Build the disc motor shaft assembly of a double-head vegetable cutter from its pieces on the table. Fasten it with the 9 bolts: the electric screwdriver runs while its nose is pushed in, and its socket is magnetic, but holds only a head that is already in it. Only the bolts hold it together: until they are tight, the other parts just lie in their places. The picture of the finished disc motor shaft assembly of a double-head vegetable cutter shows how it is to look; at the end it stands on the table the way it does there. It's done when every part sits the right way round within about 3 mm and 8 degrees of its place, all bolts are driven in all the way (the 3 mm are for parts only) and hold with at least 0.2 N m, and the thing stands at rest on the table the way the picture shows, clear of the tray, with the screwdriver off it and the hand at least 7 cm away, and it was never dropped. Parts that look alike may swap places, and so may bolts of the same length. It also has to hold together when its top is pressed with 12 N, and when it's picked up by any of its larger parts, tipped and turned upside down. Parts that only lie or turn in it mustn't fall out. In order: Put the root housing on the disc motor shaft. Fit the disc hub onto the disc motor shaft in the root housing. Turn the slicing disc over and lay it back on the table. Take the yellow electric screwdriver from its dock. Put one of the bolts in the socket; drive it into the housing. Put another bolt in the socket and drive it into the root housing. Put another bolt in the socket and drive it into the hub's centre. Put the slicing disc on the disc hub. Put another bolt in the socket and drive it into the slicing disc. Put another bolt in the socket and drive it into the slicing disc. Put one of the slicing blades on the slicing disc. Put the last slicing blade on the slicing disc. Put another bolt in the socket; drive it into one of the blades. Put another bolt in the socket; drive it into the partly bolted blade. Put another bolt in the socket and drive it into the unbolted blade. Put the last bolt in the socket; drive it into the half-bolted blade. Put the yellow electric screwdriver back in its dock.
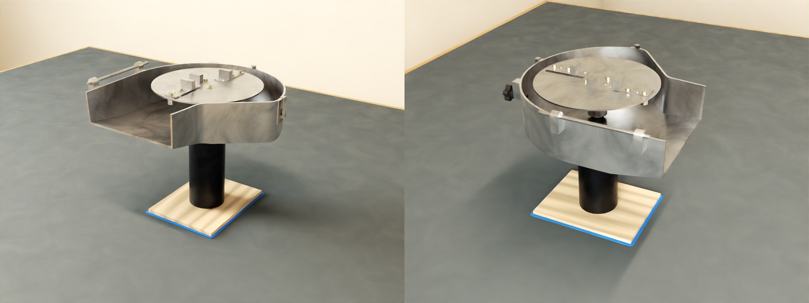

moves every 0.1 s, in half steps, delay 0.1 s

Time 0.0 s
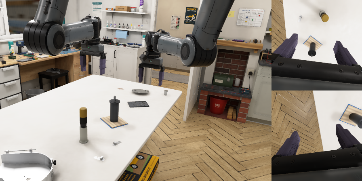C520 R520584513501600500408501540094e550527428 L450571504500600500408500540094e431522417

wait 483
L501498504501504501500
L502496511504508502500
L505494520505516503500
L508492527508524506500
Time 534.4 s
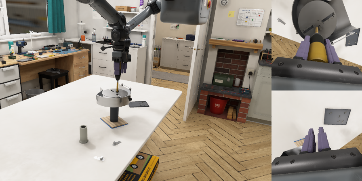C520 R480603634499600500590501543012e530487662 L476586559501600500516499599036e442480505

hold
L499500501
L499500499
hold
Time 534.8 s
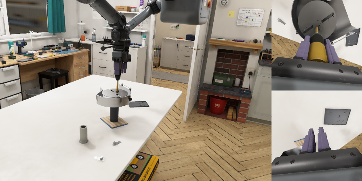C520 R480603634499600500590501543012e530487662 L476586560501600500516500599036e442480505

hold
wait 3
L500500500
L500504500
L500506500
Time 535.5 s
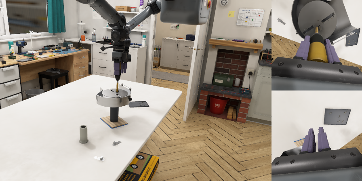C520 R480603634499600500590501543012e530487662 L476586559501600500516499599036e442481505

L500508500
L500508500
L500510500
L500512500
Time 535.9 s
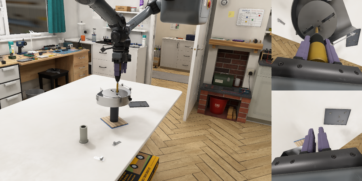C520 R480603634499600500590501543012e530487662 L476587560501600500516500599036e442482505

L500510500
hold
hold
hold
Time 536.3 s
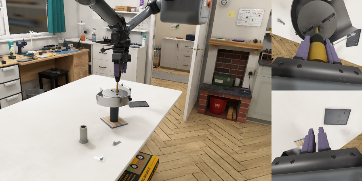C520 R480603634499600500590501543012e530487661 L476588560501600500516500599036e442482505

hold
hold
L500510500
hold
